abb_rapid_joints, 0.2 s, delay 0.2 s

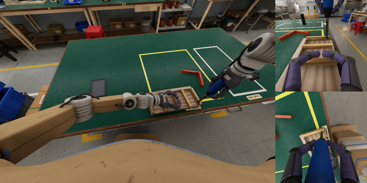R joints 131 55 -128 119 -74 15 -20, 344 -368 144, 2 1 -100, -98 17 -2, 24, tips 0 -19 146, 0 21 146. L joints 48 -5 -89 70 -5 -3 137, 349 -246 51, 17 -95 -28, -98 -18 0, 3, tips 0 10 130, 0 -10 130. Torso joints 435. Base. Head 0 57. Camera 96 -2 531, 54 0 -84, 0 -100 0
T_ROB_R: MoveAbsJ [130.7,54.5,-128.1,119.4,-73.8,14.7,-20.1], vmax, fine, tool0;
T_ROB_R: g_MoveTo 23.7;
T_ROB_R: Set_thumb [0.0,-19.4,145.9];
T_ROB_R: Set_index [0.0,20.9,146.4];
T_ROB_L: MoveAbsJ [48.4,-4.7,-89.2,69.6,-5.1,-2.8,136.8], vmax, fine, tool0;
T_ROB_L: g_MoveTo 3.4;
T_ROB_L: Set_thumb [0.0,10.2,129.9];
T_ROB_L: Set_index [0.0,-9.8,130.4];
Set_torso [435.5];
Set_base [0.0,0.0,0.0];
Set_head [0.0,57.1];

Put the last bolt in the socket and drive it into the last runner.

T_ROB_R: MoveAbsJ [130.1,54.8,-128.4,119.5,-73.4,14.0,-20.2], vmax, fine, tool0;
T_ROB_R: g_MoveTo 9.2;
T_ROB_R: Set_thumb [0.0,7.4,132.8];
T_ROB_R: Set_index [0.0,-17.9,124.4];
T_ROB_L: g_MoveTo 3.7;
T_ROB_L: Set_thumb [0.0,10.0,130.0];
T_ROB_L: Set_index [0.0,-9.4,130.4];
